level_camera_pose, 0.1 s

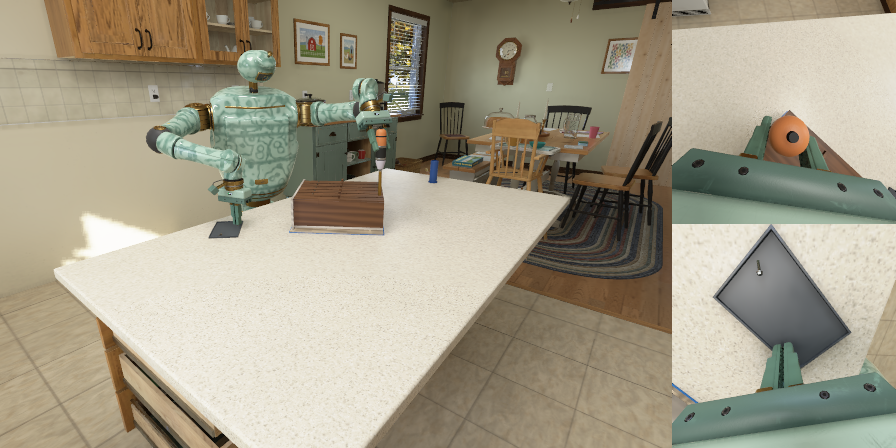R -351 458 1258, 0 100 0, -92 0 39, 3. L 152 197 1262, 25 85 -47, -89 1 -46, 35. Base. Camera 1240, 0 35 94, 100 0 0
R412615565500600500408500539003 L538549566525585453411501454035 B500500500

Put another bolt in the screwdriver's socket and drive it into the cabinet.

R412615564500600501408500539006 L538551565524585453411500454000
